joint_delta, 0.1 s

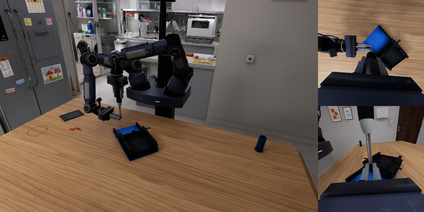R joints 21 66 -4 92 62 77 19, 452 -93 115, 1 100 -10, 100 0 1, 9. L joints -18 53 36 78 -44 77 64, 452 -83 270, 0 0 -100, 1 100 0, 32. Torso joints 553. Base. Camera 1300 501 723, -83 -32 -46, -37 93 3

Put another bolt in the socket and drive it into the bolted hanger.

R500500500500500500500504 L501500501499501501499490 B500500500
